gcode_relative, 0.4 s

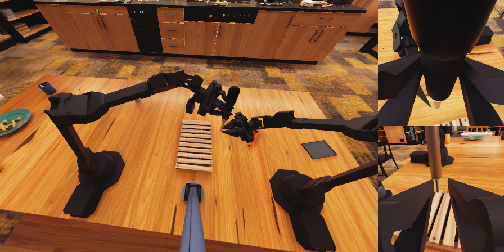R 247 -114 187, -26 96 -11, 96 26 -1, 14. L 238 -102 324, -19 -87 -45, -98 21 0, 29. Camera -87 8 659, 58 6 -81, 11 -99 0

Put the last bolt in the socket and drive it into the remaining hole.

T1 G91 G1 X11.4 Y-35.4 Z0.1 A-0.1 B-0.1 C-0.4 S13.8
T2 G91 G1 X0.1 Y0.0 Z-0.3 A0.0 B0.0 C0.0 S24.6
